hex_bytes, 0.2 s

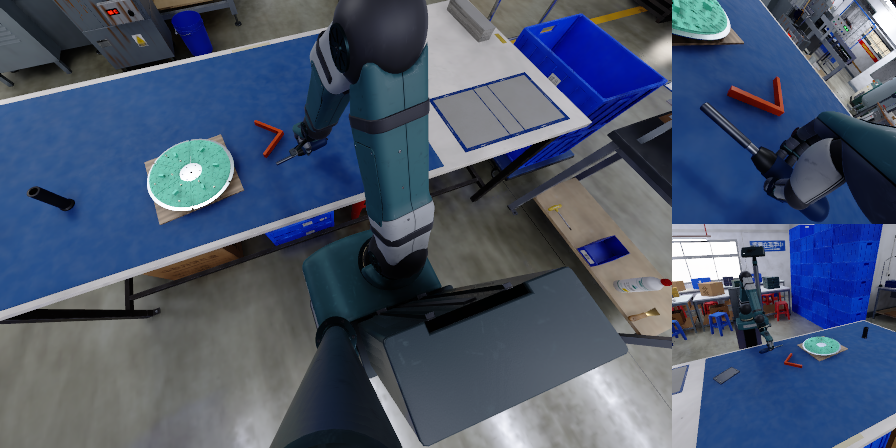R -109 652 544, 4 100 2, -51 0 86, 24, tips 16 29 123, 21 68 125, 4 68 125. Base. Camera 721, 0 93 36, 100 0 0

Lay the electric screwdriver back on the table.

80C80189E800800800E79800800800800800800800800800800800800
